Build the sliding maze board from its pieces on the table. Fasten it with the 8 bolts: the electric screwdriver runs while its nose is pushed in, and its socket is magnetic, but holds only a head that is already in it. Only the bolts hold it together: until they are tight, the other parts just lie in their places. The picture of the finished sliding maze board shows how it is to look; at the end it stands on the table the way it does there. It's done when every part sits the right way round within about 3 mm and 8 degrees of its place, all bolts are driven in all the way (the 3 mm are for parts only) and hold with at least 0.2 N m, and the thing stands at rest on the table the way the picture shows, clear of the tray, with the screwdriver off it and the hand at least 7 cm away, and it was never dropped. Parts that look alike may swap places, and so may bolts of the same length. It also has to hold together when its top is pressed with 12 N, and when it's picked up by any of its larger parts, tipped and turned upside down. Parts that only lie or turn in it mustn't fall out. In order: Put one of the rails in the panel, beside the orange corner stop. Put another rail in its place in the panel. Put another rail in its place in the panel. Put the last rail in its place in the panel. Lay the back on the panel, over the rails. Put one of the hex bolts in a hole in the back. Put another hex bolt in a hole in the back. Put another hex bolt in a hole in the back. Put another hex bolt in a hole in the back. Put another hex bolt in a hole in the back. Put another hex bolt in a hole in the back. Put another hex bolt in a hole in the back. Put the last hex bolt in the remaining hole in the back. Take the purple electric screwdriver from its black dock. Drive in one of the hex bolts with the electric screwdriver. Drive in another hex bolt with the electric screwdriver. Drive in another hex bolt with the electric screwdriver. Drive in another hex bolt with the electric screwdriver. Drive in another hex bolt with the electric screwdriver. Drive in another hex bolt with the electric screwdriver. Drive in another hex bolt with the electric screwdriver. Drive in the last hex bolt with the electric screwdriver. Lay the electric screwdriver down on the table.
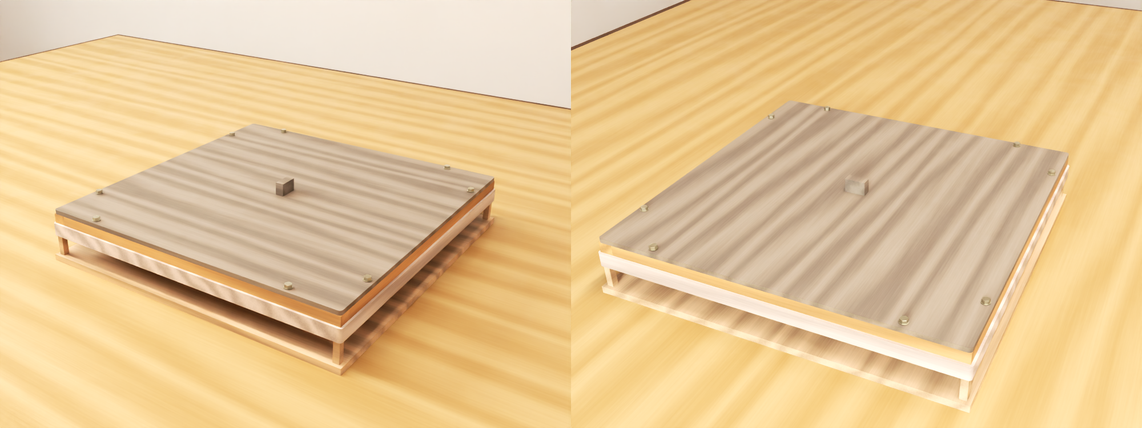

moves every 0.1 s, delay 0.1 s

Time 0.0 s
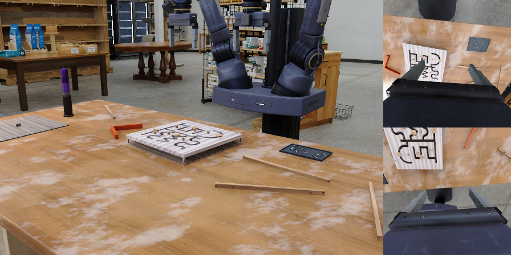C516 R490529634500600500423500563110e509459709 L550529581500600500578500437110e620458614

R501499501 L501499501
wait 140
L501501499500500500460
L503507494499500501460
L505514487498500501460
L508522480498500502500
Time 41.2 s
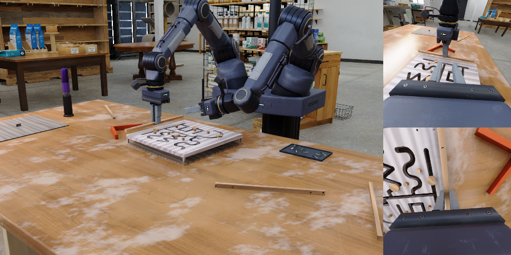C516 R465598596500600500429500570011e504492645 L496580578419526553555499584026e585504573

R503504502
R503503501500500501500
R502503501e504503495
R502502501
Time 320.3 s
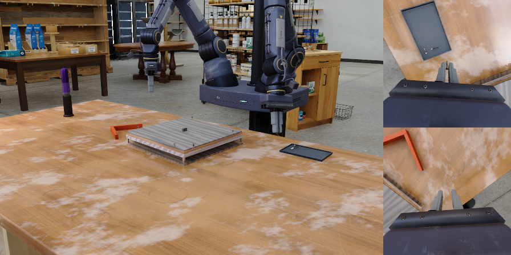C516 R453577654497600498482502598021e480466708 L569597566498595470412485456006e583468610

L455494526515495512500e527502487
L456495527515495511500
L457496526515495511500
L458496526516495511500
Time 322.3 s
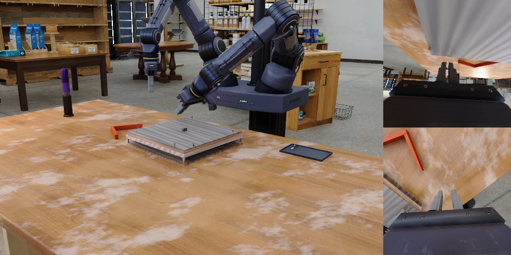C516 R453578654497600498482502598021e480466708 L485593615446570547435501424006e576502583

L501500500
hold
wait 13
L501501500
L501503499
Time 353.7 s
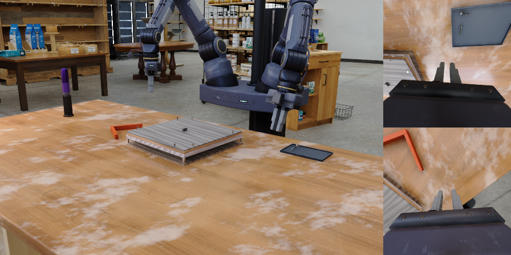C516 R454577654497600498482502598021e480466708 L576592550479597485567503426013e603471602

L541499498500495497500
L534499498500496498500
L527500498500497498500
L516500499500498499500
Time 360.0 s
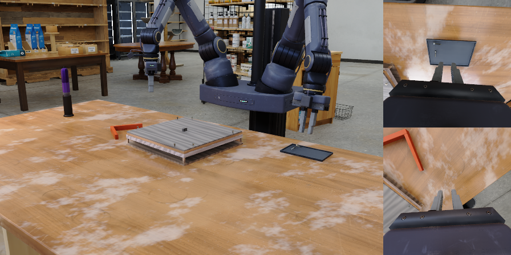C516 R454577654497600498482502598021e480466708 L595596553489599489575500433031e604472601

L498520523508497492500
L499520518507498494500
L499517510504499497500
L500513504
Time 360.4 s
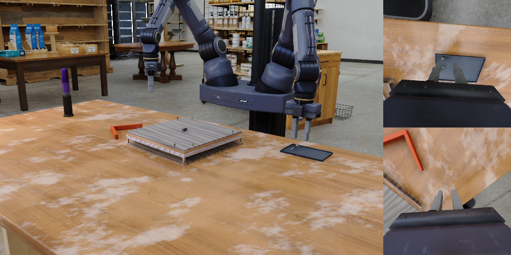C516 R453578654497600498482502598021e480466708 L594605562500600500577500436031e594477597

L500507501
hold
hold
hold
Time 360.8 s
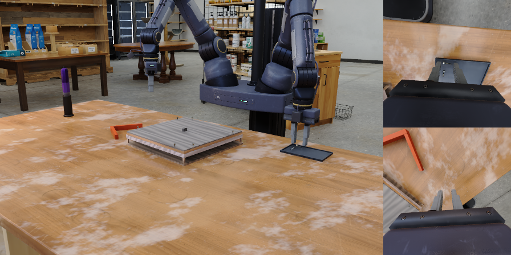C516 R454577654497600498482502598021e480466708 L593608562500600500577500436031e593478595

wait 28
L501501501
L501504501
L501506500
L500505500
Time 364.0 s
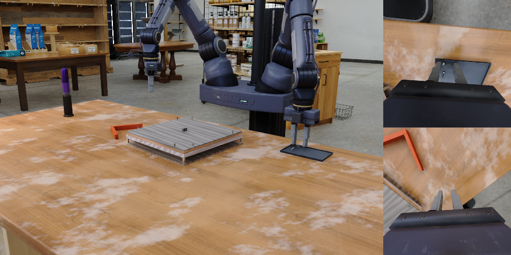C516 R454577654497600498482502598021e480466708 L594609562500600500577500436031e593479594

L500503500
L500503501
L501502501
L501501501
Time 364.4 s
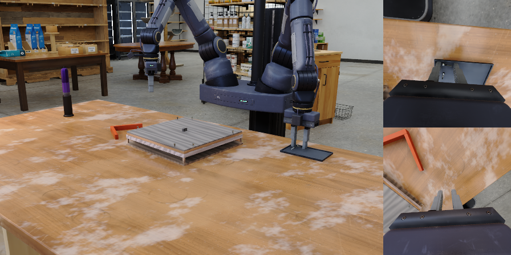C516 R454578654497600498482502598021e480466708 L594611561500600500577500436031e593480593

L501501501500500500489
hold
hold
hold
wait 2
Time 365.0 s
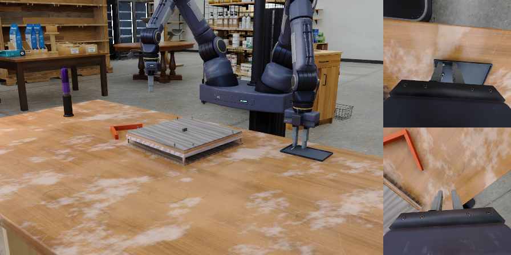C516 R454578654497600498482502598021e480466708 L594611561500600500577500436023e593480593

hold
L500500500
L500498498
L503498494
L506499490
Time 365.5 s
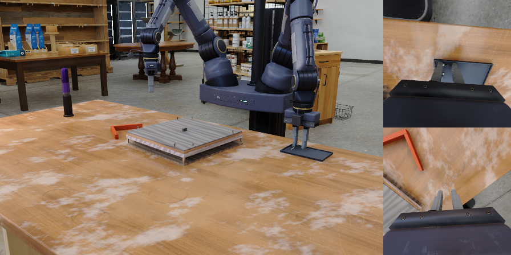C516 R454578654497600498482502598021e480466708 L594610561500600500577500436023e594480593

L507499488
L507499489
L505500491
L503501494
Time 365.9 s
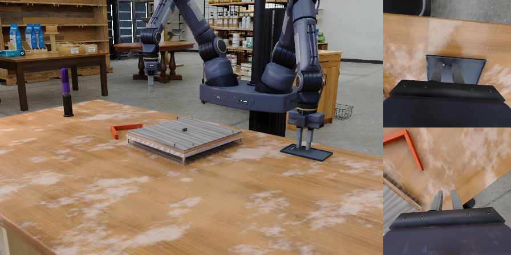C516 R454577654497600498482502598021e480466708 L597610556500600500577500436023e595482591

hold
hold
L501500500
hold
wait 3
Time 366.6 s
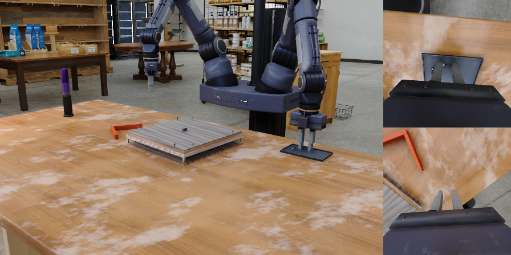C516 R454577654497600498482502598021e480466708 L597611554500600500577500436023e595483591

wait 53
L500500501500500500514
L500500501500500500508
hold
hold
L501500500
hold
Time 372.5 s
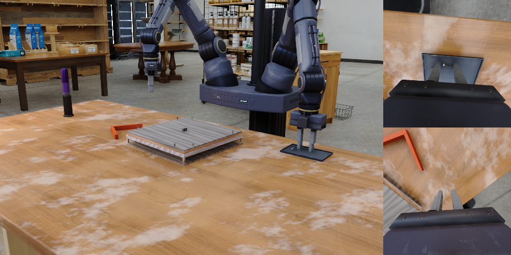C516 R454577654497600498482502598021e480466708 L597611554500600500577500436031e595483591

hold
L500494500
L498485500499500500482
L493480502496502503500
L486480504492505508500
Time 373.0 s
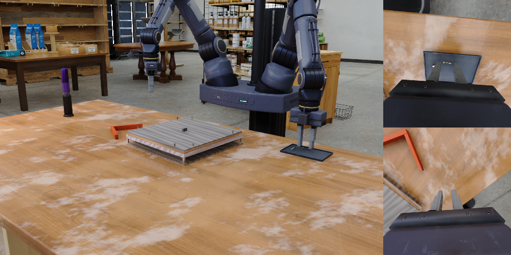C516 R454578654497600498482502598021e480466708 L596606554498600498576500435024e596479595

L481485505490506510500
L479492506489507511500
L483502506492506508500
L492511503496502503500
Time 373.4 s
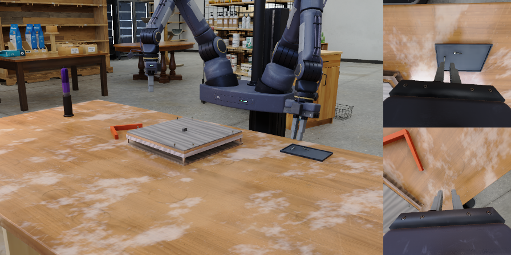C516 R454577654497600498482502598021e480466708 L588602556483597484570500428013e607475599

L497511502
hold
L500500501
hold
hold
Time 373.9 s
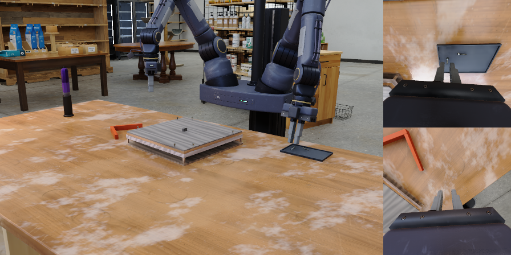C516 R454577654497600498482502598021e480466708 L587605557483597483570500429013e607477596

hold
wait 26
L500500501499500502500
L500501501495499506500
L501501501491498509500
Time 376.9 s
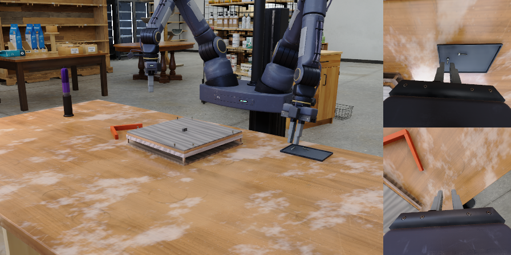C516 R453578654497600498482502598021e480466708 L586606557479596480570501429013e612478596

L501500501489499511500
L501500502489500511500
L501500502489500511500
L501500501488500512500
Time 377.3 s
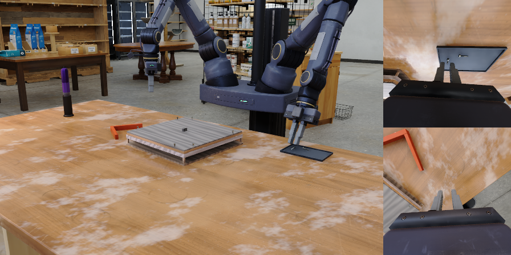C516 R454577654497600498482502598021e480466708 L587606557465587465571500429013e638486598

L501500501487500513500
L501500501487500513500
L501500500489500511500
L501502500
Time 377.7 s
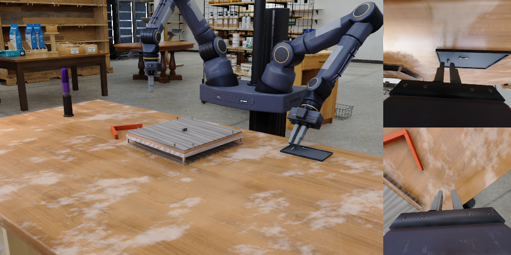C516 R454577654497600498482502598021e480466708 L587607557451572451571500429013e663505607

L500504501
L499505501
L500505502
L501503501
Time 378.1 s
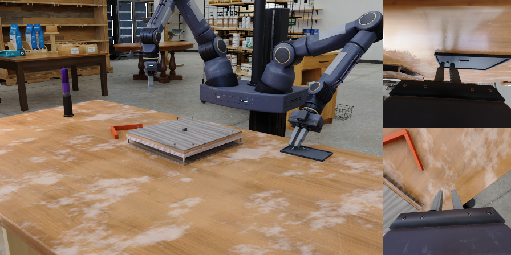C516 R454578654497600498482502598021e480466708 L587609557450571450571500429013e665509607

L501502501
L501502501500499500500
hold
L501502501500500500487
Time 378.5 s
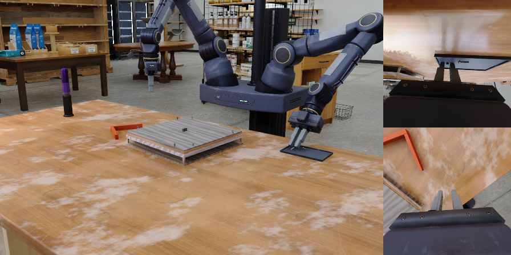C516 R454578654497600498482502598021e480466708 L587609557450570449571500430013e666510607

hold
hold
hold
L500502501
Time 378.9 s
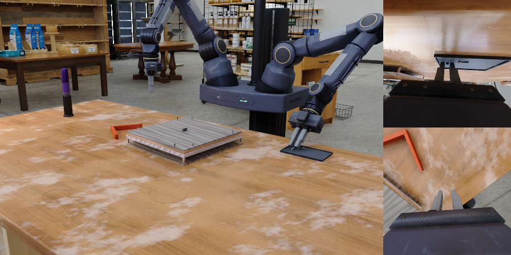C516 R454578654497600498482502598021e480466708 L587609557450570449571500429006e666511607

hold
L500498501
L498488501
L493480503503498501500
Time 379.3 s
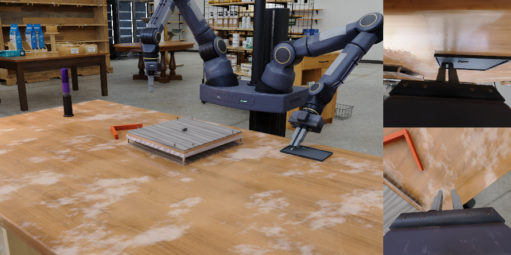C516 R454578654497600498482502598021e480466708 L587607557450570450571500430006e665508607

L488481505508496503500
L485485506512494504500
L484489507515492505500
L484492507516492505500
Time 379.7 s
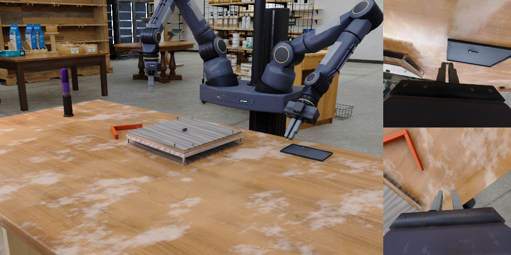C516 R454577654497600498482502598021e480466708 L581600559450575457577516438006e656496605

L485492506516492505500
L486493507516491505500
L487494507516490504500
L487494507515491503500
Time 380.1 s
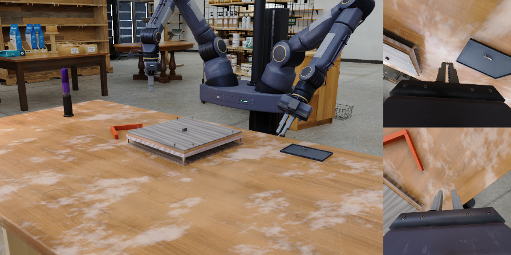C516 R454577654497600498482502598021e480466708 L575598562449581470582535455006e645487602

L487493507516491503500
L487494507516491503500
L487495507516490503500
L488496506515490502500
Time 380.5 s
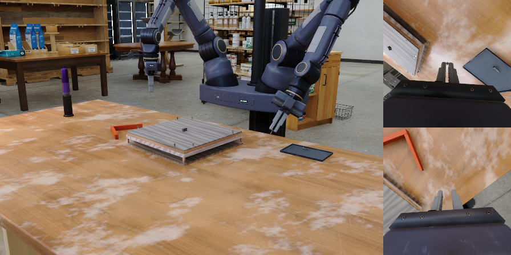C516 R454577654497600498482502598021e480466708 L569596564449584482585547478006e632480601

L488495506516490501500
L488495505516490501500
L488495506516490500500
L489496507516490500500
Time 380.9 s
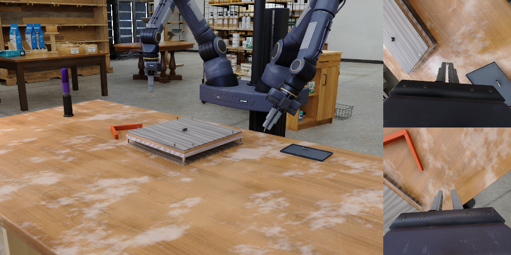C516 R454577654497600498482502598021e480466708 L563594567450586496586551503006e620476600

L489496506515490500500
L488496506516490499500
L488495507516490499500
L488495507515490499500
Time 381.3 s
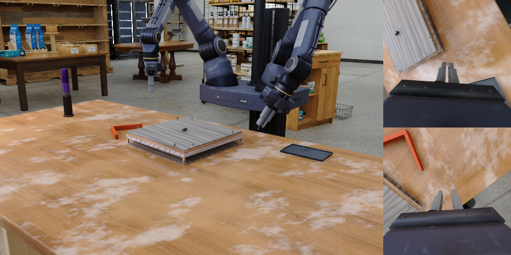C516 R454577654497600498482502598021e480466708 L558592569450586509584546528006e613476598

L488495506515490498500
L487495507516490497500
L487495507516490497500
L487495507515490497500
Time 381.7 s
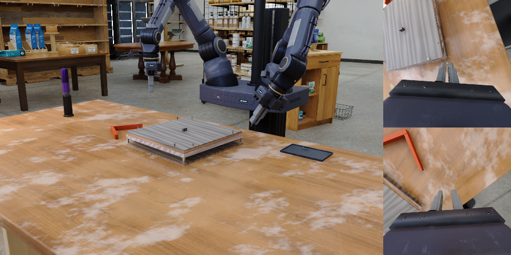C516 R454578654497600498482502598021e480466708 L552590572451585522580533551006e606476597

L487495507515491497500
L485496507515491496500
L483497507516490495500
L482499508515491495500
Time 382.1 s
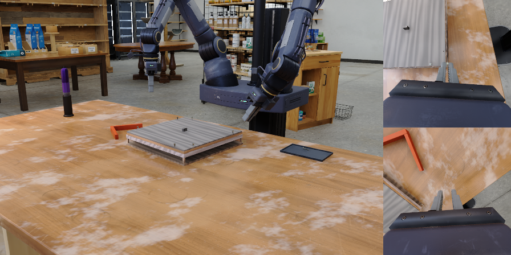C516 R454577654497600498482502598021e480466708 L545589575452581534572514568006e599479594

L481502508513492496500
L484506507509494497500
L492511505505497499500
L498511502
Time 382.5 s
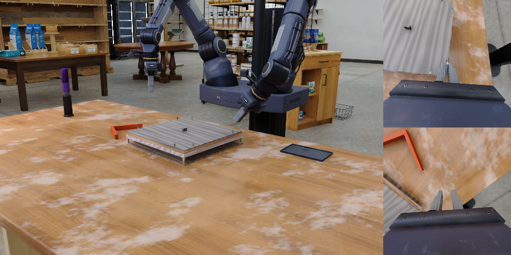C516 R453578654497600498482502598021e480466708 L539592577453578542566500575006e593483591

L501506501
hold
hold
hold
hold
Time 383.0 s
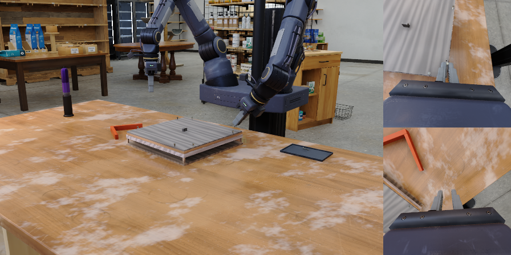C516 R454578654497600498482502598021e480466708 L539593577453577542566500575006e593484590

hold
hold
hold
hold
hold
hold
L500499501500500499500
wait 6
L499500501
L498501503
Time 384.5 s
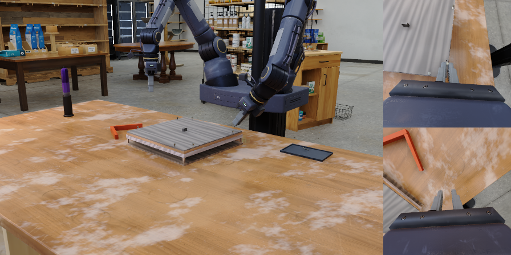C516 R454577654497600498482502598021e480466708 L539593577453578542566499575006e593484590

L496501504
L496501503
L496501503
L496501503
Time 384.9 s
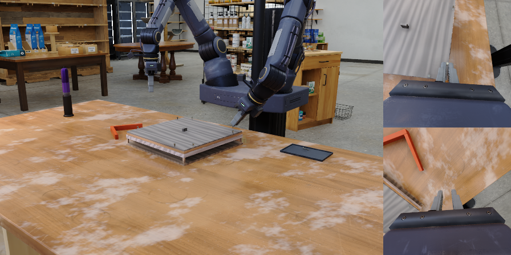C516 R454578654497600498482502598021e480466708 L537594578453578542566499575006e592484590

L497501503
L499502502
L500502501
hold
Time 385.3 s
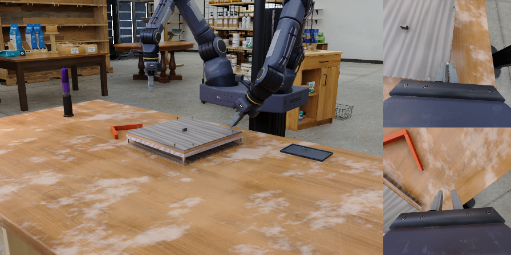C516 R454578654497600498482502598021e480466708 L536595579453578542566499575006e591485590

L500501501
L500501501
L500499501
hold
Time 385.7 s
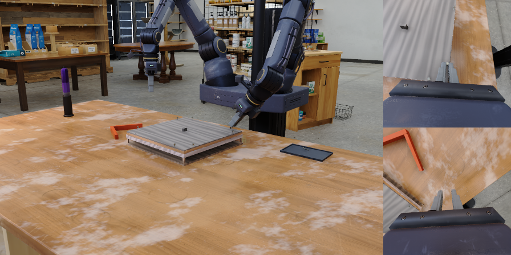C516 R454577654497600498482502598021e480466708 L536595579453578542566499575006e591485590

hold
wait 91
L501500500
L502500500
hold
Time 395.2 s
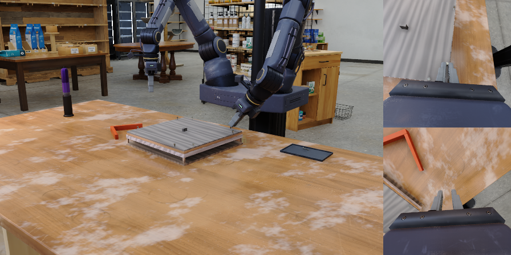C516 R454577654497600498482502598021e480466708 L536595579453578542566499575006e591485590

L502501502
hold
hold
L500500501
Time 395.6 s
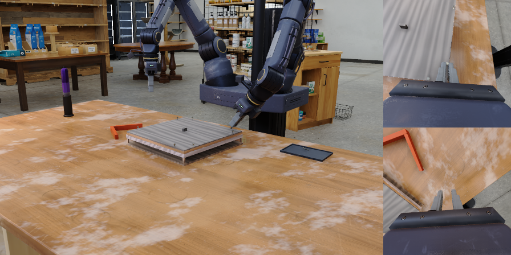C516 R453578654497600498482502598021e480466708 L536595579453578542566499575006e591485590

L499499500
hold
hold
L500499499
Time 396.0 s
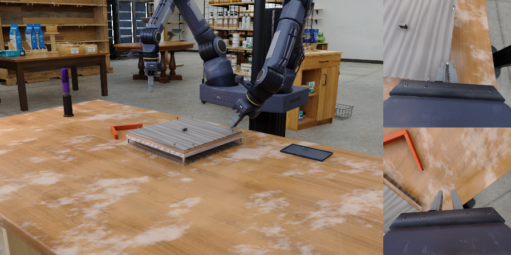C516 R454577654497600498482502598021e480466708 L536595579454578542566499575006e591485590

L501499499
hold
L502499500
hold
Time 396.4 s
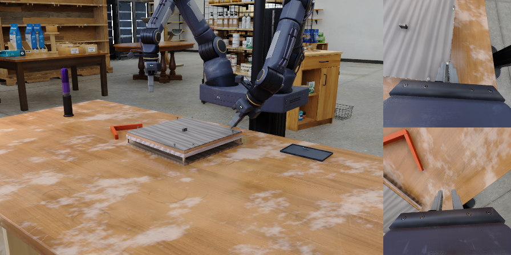C516 R453577654497600498482502598021e480466708 L536595579453578543566499575006e591485590

hold
L501500500
L501501500
L500502500
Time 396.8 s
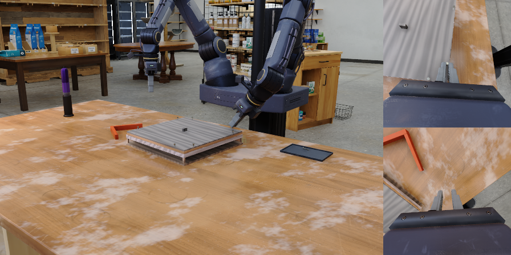C516 R453578654497600498482502598021e480466708 L536596579453578542566499575006e591485589

hold
L501501500
L501501501
hold
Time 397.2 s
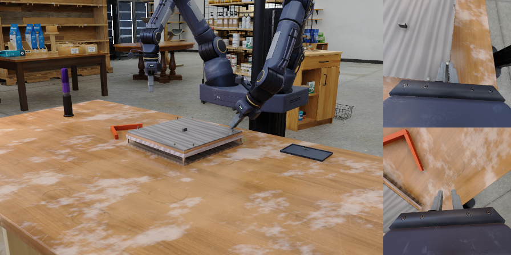C516 R453578654497600498482502598021e480466708 L536596579453578542566499575006e591486589

L501501501
hold
hold
hold
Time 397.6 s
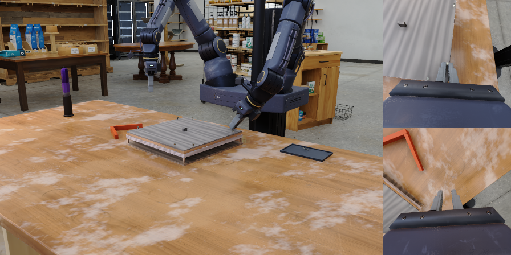C516 R453578654497600498482502598021e480466708 L536597579453578542566499575006e591486589

hold
hold
hold
hold
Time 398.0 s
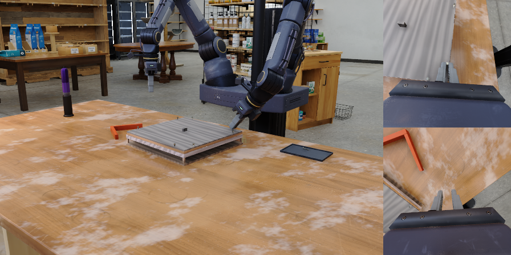C516 R453578654497600498482502598021e480466708 L536597579453578542566499575006e591486589

hold
hold
hold
hold
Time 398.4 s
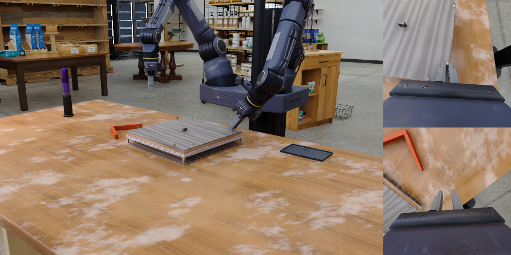C516 R453578654497600498482502598021e480466708 L536597579453578542566499575006e591486589

hold
hold
hold
hold
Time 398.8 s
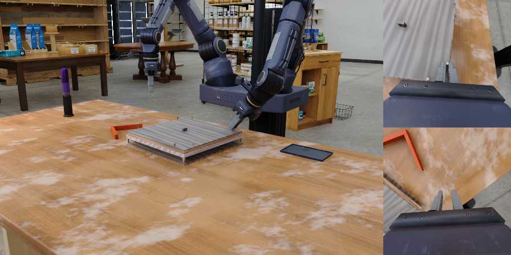C516 R453578654497600498482502598021e480466708 L536597579453578542566499575006e591486589

hold
hold
hold
hold
